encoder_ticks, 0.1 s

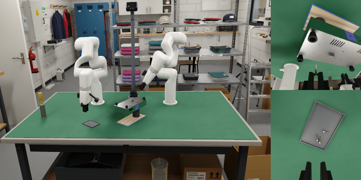R joints 50 -1 -46 136 -8 47 -68, 470 -317 122, -3 -9 -100, 98 -21 -1, 14. L joints 20 -27 0 145 39 61 81, 350 102 247, -9 -55 -83, 98 -18 1, 6. Camera 2058 202 797, -94 -9 -32, -8 100 -3
2620,2036,1521,3599,1958,2581,1270,14,2280,1743,2051,3700,2488,2738,2967,6

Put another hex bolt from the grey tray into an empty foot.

2625,2159,1543,3586,1944,2536,1308,14,2273,1747,2055,3735,2478,2709,2948,0
